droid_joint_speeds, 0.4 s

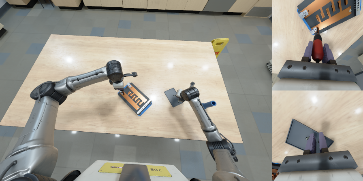R joints 9 37 -21 107 28 -91 49, 457 -337 36, 23 -10 -97, -40 -92 0, 13. L joints 62 34 -72 112 69 -100 -8, 454 119 190, -1 0 -100, -99 -16 1, 29. Torso joints 370. Base. Camera 216 3 733, 36 2 -93, 5 -100 0

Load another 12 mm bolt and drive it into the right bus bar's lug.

[-0.01, -0.01, -0.02, -0.09, -0.01, 0.08, -0.05, 1.00, 0.25, -0.09, -0.04, -0.05, 0.21, -0.05, 0.09, 1.00, -0.003, 0.000, 0.000, 0.000]
